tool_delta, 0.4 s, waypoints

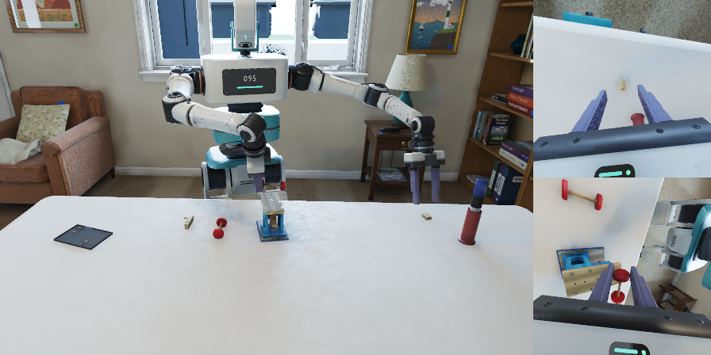R -25 491 1065, 5 86 50, -6 -50 87, 34. L 553 580 1121, 8 94 -33, 97 0 24, 64. Base. Camera 642, 0 40 91, 100 0 0

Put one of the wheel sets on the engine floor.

R502488504501500500466 L500500500 B500500500
